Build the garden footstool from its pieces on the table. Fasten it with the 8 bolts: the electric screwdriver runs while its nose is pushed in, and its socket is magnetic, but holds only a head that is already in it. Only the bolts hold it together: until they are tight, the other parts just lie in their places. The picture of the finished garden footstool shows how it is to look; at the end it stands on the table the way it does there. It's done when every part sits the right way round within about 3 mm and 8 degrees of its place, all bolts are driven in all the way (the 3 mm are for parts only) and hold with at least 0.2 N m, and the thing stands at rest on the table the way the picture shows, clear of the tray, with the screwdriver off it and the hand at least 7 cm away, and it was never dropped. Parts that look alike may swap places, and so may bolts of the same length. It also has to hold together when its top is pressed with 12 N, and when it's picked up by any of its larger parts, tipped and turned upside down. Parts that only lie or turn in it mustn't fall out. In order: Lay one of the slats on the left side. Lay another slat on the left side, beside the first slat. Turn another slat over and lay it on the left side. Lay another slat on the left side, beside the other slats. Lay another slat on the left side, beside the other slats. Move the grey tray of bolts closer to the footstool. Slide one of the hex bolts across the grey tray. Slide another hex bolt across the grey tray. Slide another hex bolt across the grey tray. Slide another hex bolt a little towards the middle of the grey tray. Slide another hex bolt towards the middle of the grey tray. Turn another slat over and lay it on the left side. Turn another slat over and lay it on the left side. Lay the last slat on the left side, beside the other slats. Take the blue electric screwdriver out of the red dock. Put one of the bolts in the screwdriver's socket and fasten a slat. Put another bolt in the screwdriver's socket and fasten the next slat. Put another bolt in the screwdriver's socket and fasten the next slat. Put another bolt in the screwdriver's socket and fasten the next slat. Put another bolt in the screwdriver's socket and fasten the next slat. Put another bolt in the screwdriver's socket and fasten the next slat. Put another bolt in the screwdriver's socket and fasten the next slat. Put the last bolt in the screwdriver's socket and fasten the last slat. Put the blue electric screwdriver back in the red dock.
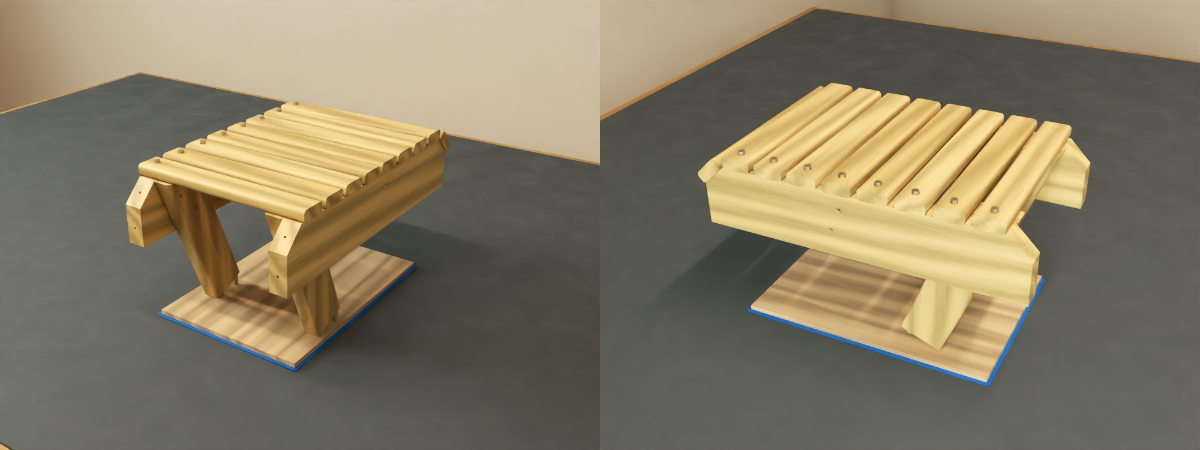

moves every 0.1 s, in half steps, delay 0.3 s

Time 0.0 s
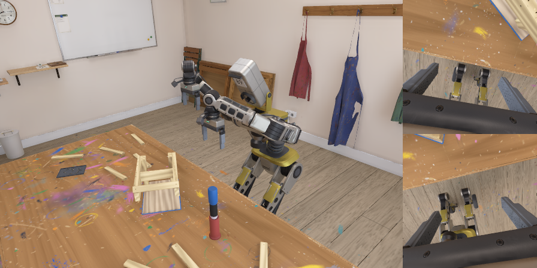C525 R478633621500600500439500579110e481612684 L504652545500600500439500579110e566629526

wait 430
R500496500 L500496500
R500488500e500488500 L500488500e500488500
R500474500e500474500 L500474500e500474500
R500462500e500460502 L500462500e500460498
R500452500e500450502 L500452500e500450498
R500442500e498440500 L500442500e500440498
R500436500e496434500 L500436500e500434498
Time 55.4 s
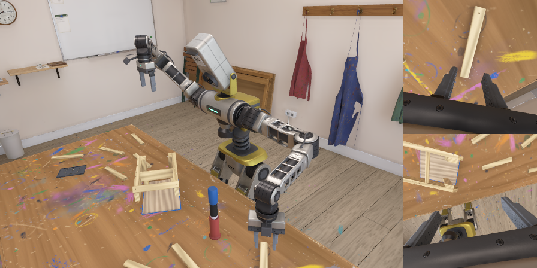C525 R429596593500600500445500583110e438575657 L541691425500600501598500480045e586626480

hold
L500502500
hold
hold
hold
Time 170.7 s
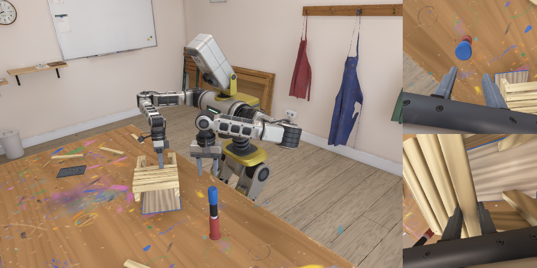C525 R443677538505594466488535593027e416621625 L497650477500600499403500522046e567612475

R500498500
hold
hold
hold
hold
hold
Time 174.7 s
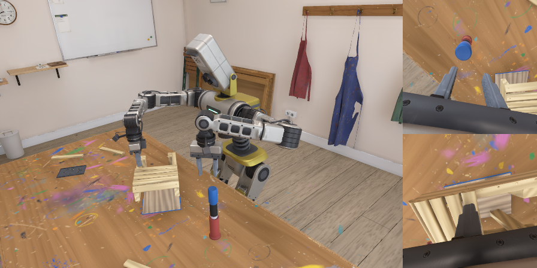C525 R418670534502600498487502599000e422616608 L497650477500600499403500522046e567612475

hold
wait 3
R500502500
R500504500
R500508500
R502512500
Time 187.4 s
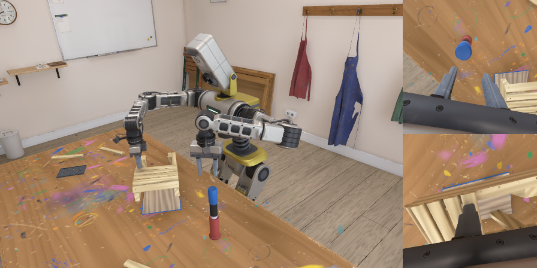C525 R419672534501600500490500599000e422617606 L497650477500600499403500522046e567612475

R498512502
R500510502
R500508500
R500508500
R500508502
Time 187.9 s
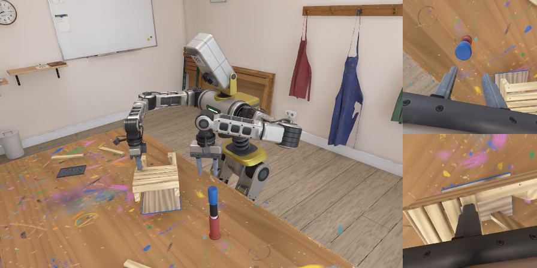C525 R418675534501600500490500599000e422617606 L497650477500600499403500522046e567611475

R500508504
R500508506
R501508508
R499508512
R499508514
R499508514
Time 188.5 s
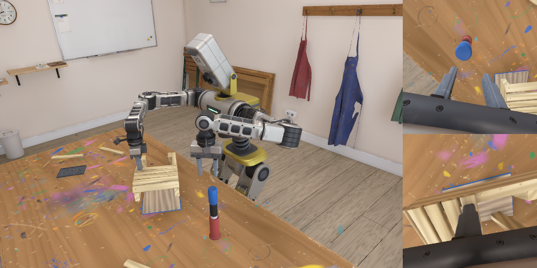C525 R418675534500600499490501599000e422617607 L497650477500600499403500522046e567612475

R499508512
R499508510
R499508508
R499508510
hold
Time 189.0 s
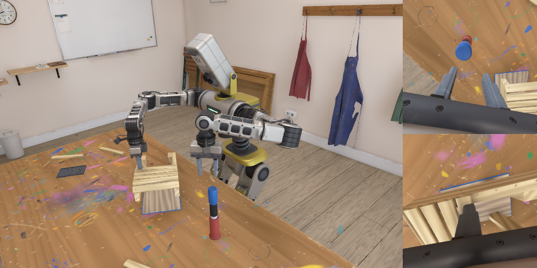C525 R418675536500600499490501599000e421617609 L497650477500600499403500522046e567612475

hold
R500506506
R500502506
R500498506
R500490504
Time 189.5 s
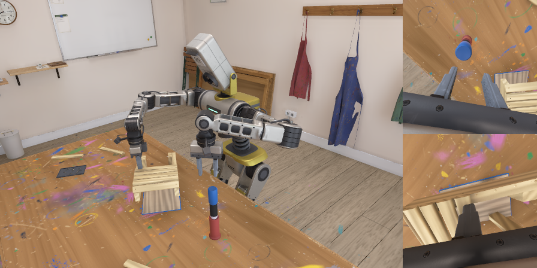C525 R418675537500600499490501599000e421617610 L497650477500600499403500522046e567612475

R500482500
R500484500
R500490500
hold
hold
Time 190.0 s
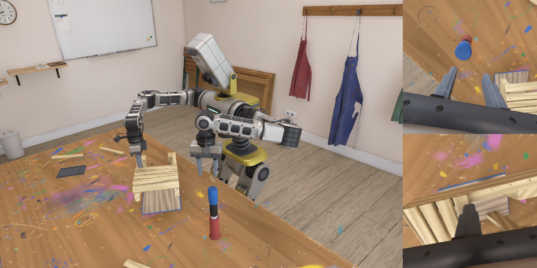C525 R418672538501600500490500599000e421616610 L497650477500600499403500522046e567612475

hold
hold
R500500500
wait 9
R500496500
R500484502
R499470510500506500500
R494454532500516500500
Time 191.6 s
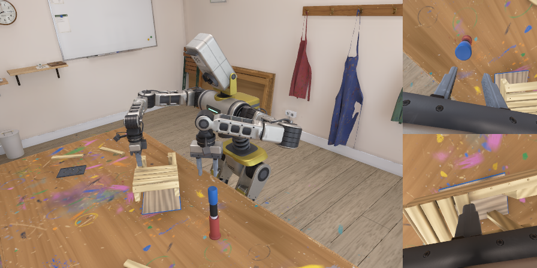C525 R418672538501600500490500599000e421615610 L497650477500600499403500522046e567612475

R490446557500526500500
R486450579500534500500
R485462593500540500500
R485472599500544500500
R487478601502546500500
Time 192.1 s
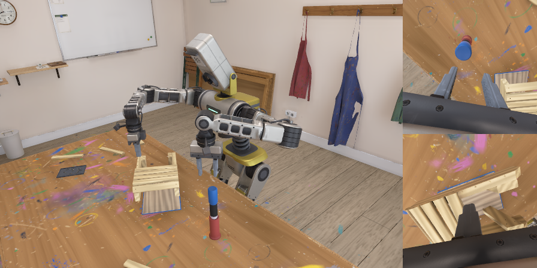C525 R417661546500600500504500600000e419611616 L497650477500600499403500522046e567612475

R485482599502546498500e503490594
R483484599502546498500
R481486600502546500500
R483486601502546500500
R483488601500546500500
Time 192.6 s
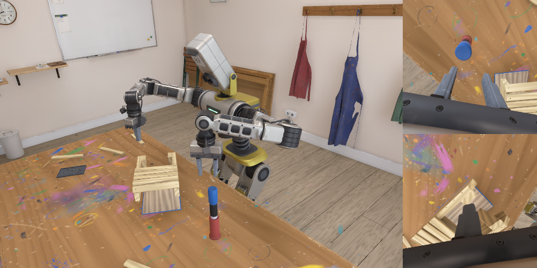C525 R413654573500600499543500590000e417607642 L497650477500600499403500522046e567612475

R483490599500544500500
R483494595502542500500
R486496585502538500500
R489496571502532500500
R492496553502526500500
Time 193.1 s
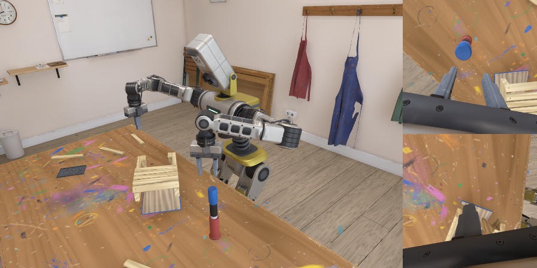C525 R408651599500600499576501564000e422610667 L497650477500600499403500522046e567612475

R494498534502516500500
R497500520500508500500
hold
hold
hold
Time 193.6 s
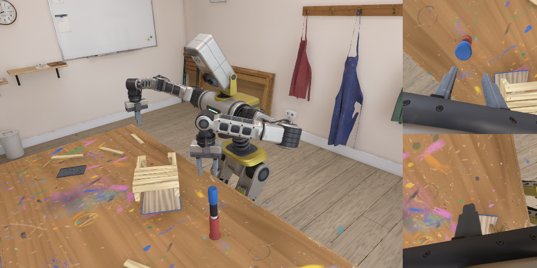C525 R406650614500600500590500545000e428614680 L497650477500600499403500522046e567612475

hold
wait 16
R501502492500498500500e498490494
R502504478500492500500
R507510453500480500500
R511516431500470498500
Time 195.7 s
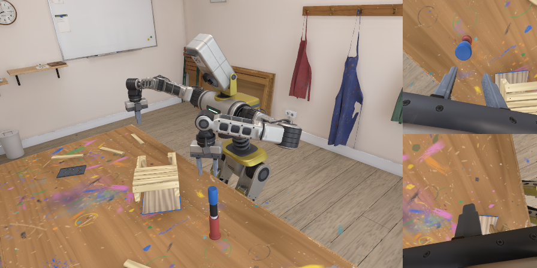C525 R406650615500600500590500544000e429614681 L497650477500600499403500522046e567612475

R512520413500462500500
R511522405500458500500
R513524403498458500500e472486418
R515524403498458500500
R515522403498458500500
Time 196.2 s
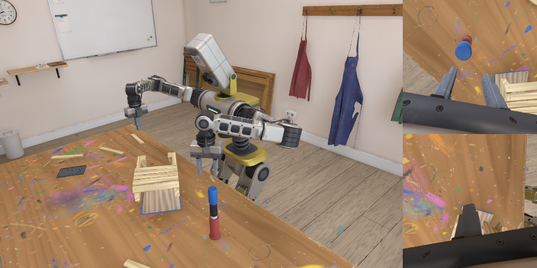C525 R408654598500600501576499565000e423611670 L497650477500600499403500522046e567611475

R515520401498458500500
R517522403500458500500
R519524402500456500500
R517526403498456500500
R517528403498458500500
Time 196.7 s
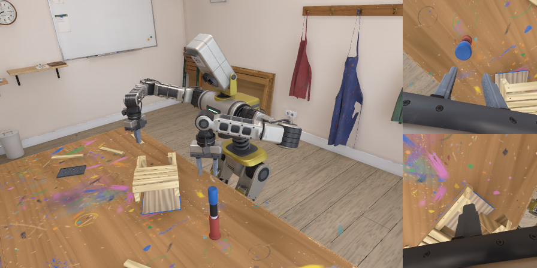C525 R412660572501600500546499589000e417609646 L497650477500600499403500522046e567612475

R515526407498460500500
R514524413498462500500
R511522425498468502500
R510522441498474502500
R505518462498482500500
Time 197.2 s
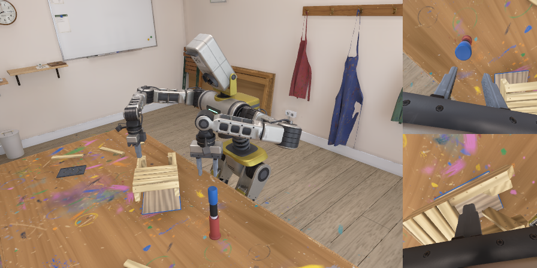C525 R417667547501600500508499600000e418613621 L497650477500600499403500522046e567612475

R502514478500490500500
R499508490
hold
hold
hold
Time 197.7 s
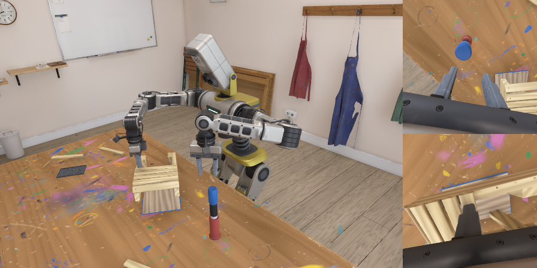C525 R419672535501600500490500599000e422616607 L497650477500600499403500522046e567612475

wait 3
R500502498
R500504498
R500510500e500496500
R500512500
R500510500
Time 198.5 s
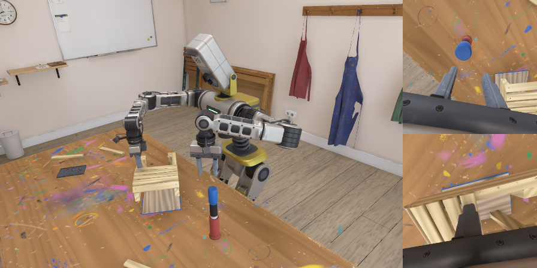C525 R418672534500600500490500600000e422617607 L497650477500600499403500522046e567612475

R500510500
R500508500
R500506500
hold
R500508502
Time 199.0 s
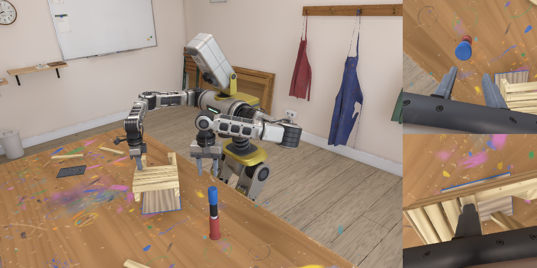C525 R418675534500600500490500600000e422617606 L497650477500600499403500522046e567611475

R500508506
R501508508
R499508510
R499508512
R499508514
R499508512
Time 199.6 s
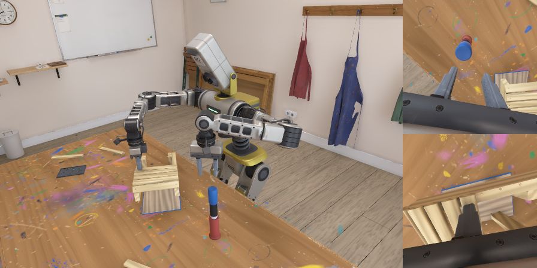C525 R418675534500600499490501600000e422617607 L497650477500600499403500522046e567611475

R497508512
hold
R499508510
R499508508502500500500
hold
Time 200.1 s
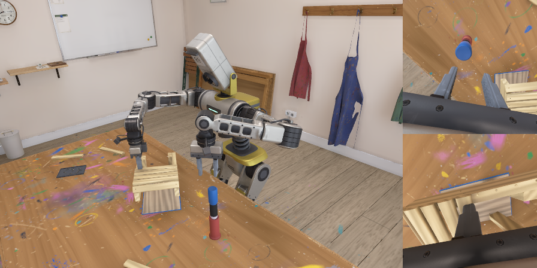C525 R418675536500600499490501599000e421617609 L497650477500600499403500522046e567611475

hold
R498504506
R498498506
R500490506
R502484502
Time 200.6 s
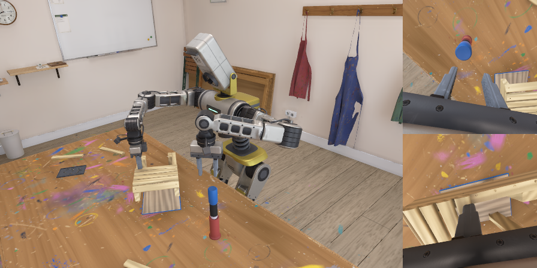C525 R418675537500600499490501599000e421617610 L497650477500600499403500522046e567611475

R502484498
R500490498
hold
hold
hold
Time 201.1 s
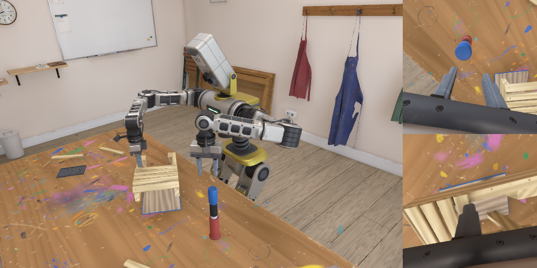C525 R418672538501600500490500599000e421615610 L497650477500600499403500522046e567611475

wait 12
R500492502
R500480504
R497462518500508500500
R493448539500518500500
R489446565500528500500
R488456585500538500500
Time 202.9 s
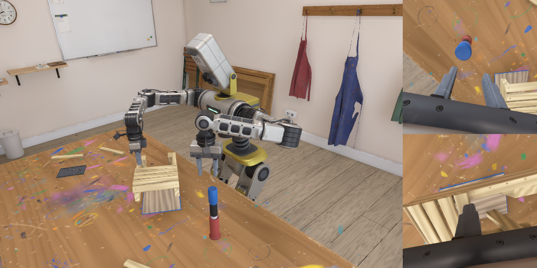C525 R418669538500600500490500600000e421614610 L497650477500600499403500522046e567611475

R489466597502544500500
R489474601502544498500
R487478601500544498500
R483480601500546500500
R481482602502546500500e511492595
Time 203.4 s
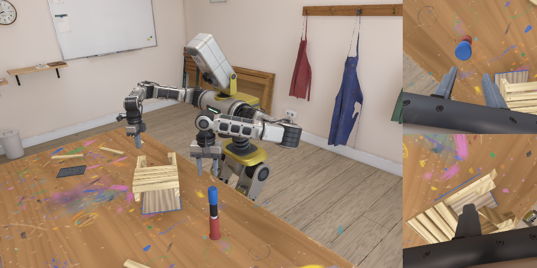C525 R415657558500600500522500598000e417608628 L497650477500600499403500522046e567611475

R481486600502546500500
R481488600502546500500
R483490601502546498500
R483492599502544498500
R485494593500542500500
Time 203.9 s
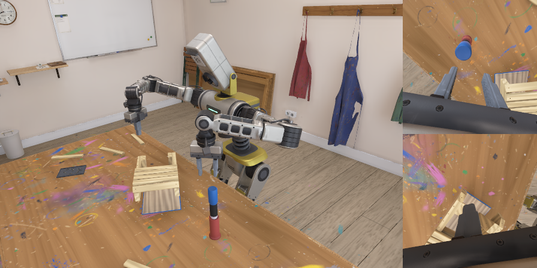C525 R411652585500600500560500580000e419607654 L497650477500600499403500522046e567611475

R486496579500538500500
R489496567502530500500
R491498547502522500500
R494498530502514500500
R497500516
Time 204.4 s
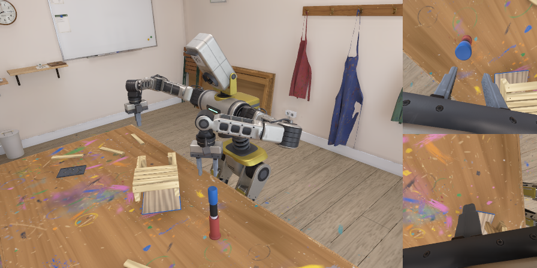C525 R407651610501600499586500551000e426612676 L497650477500600499403500522046e567611475

R498500506500502500500
hold
hold
hold
hold
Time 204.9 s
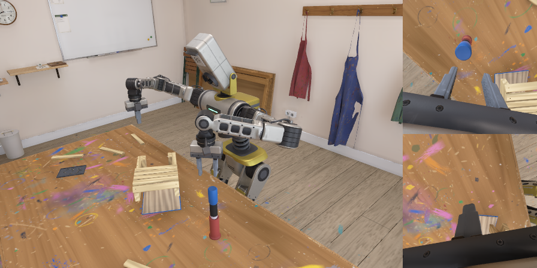C525 R405650615500600500590500544000e429614681 L497650477500600499403500522046e567611475

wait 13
R502502494500498500500
R503504482500492500500
R507508459500484500500
R510514437500474500500e477482456
R512520417500464500500
R513522405500460500500
R513522401500458500500
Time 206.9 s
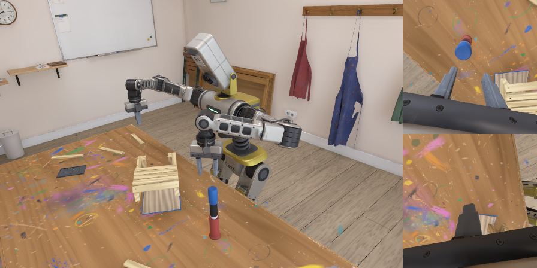C525 R406651611500600500587500549000e427613678 L497650477500600499403500522046e567611475

R513522401498456500500
R515522401498456500500e478492411
R517524399498458500500
R517524399498458500500
R515526401498458500500
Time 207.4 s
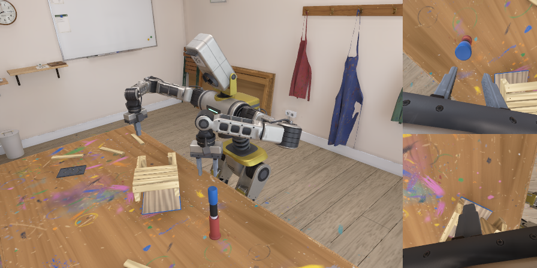C525 R410657587501600501564499577000e419610658 L497650477500600499403500522046e567612475

R513524403498458500500
R513524403498458500500
R515524405498458500500
R514526409498460502500
R512526421498466502500
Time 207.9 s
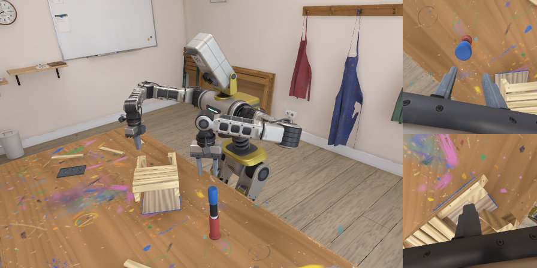C525 R414663560501600500529499596000e416611632 L497650477500600499403500522046e567611475

R512524437500472500500
R507518455500480500500
R504514474498488500500
R501510490
hold
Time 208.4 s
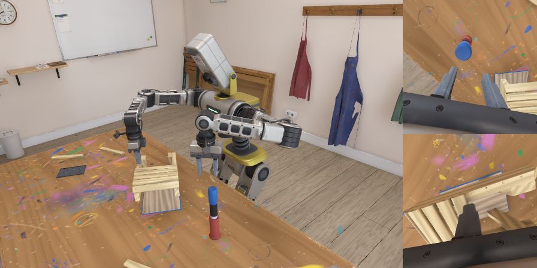C525 R418670538501600500496500600000e421615610 L497650477500600499403500522046e567611475

R500502500500500502500
hold
hold
hold
hold
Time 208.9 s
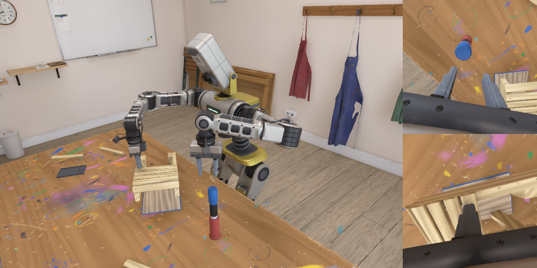C525 R418672534501600500490500600000e422617606 L497650477500600499403500522046e567611475

R500502500
R500504500
R500508500
R502510500
R502512500
R500510500
R500508500
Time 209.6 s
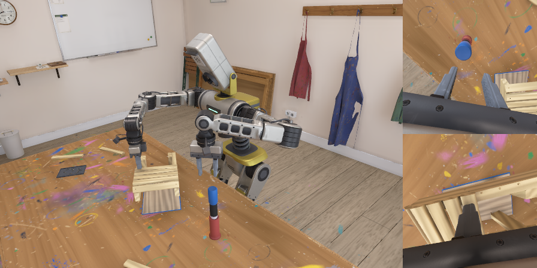C525 R418673534500600500490500600000e422617606 L497650477500600499403500522046e567611475

hold
R500508502
hold
R498508506
R499508508
R499508512
R499508514
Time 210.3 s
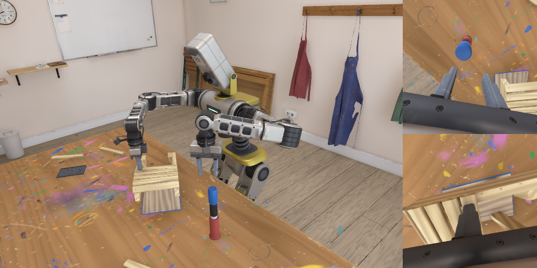C525 R419675534500600500490500600000e422618607 L497650477500600499403500522046e567611475

R499508512
R499508512
R497510514
Re498496506
R499510510
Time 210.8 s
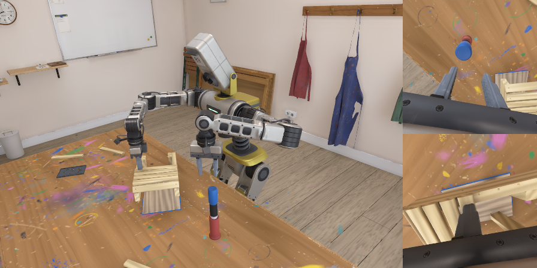C525 R418675535500600499490501599000e421618608 L497650477500600499403500522046e567611475

R499508510
hold
hold
R498504506
R498498506
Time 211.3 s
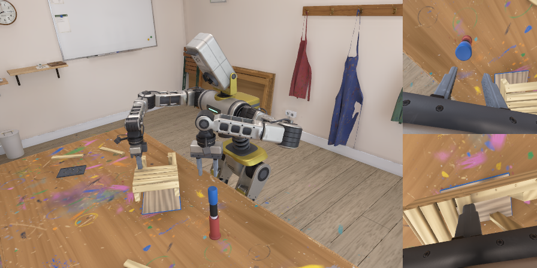C525 R418675537500600498490502599000e421617610 L497650477500600499403500522046e567611475

R498492504
R500484500
R500484498
R500490500
R500494500
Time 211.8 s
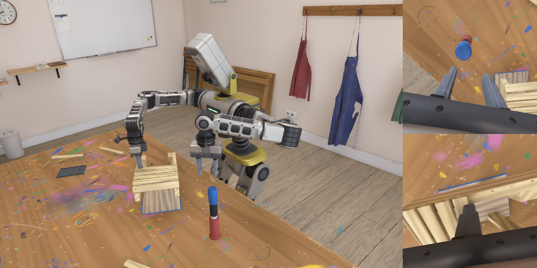C525 R418674538500600500490500600000e421616610 L497650477500600499403500522046e567611475

hold
hold
hold
hold
hold
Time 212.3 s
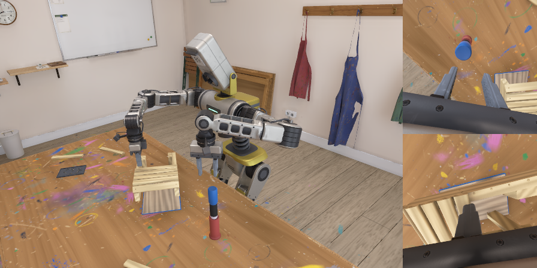C525 R418671538500600500490500600000e421615610 L497650477500600499403500522046e567611475

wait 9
R500492500
R500480502
R497462518500508500500
R491450541500520500500
R487448567500530500500
R486458587500538498500
R483468597502542498500
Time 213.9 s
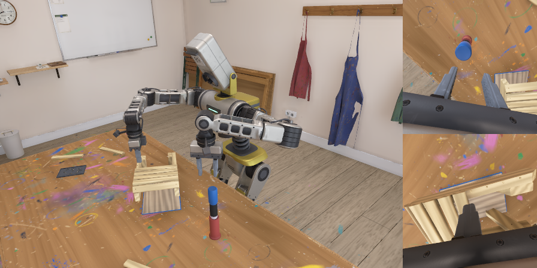C525 R418666540500600500494500600000e421613611 L497650477500600499403500522046e567611475

R483472599502544500500
R483478599502546500500e499486596
R483482599500546500500
R483486601500546498500
R485486603502546500500
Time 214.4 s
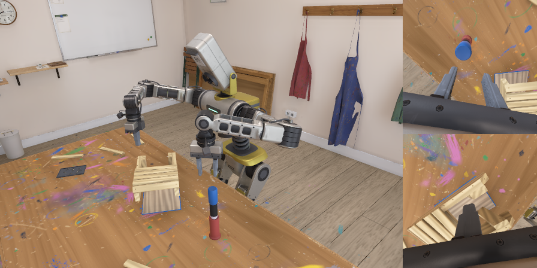C525 R413656564500600500530500595000e417608633 L497650477500600499403500522046e567611475

R485486603502546500500
R485486601502546500500
R485490599502544500500
R485494593502542500500
R486496581500536500500
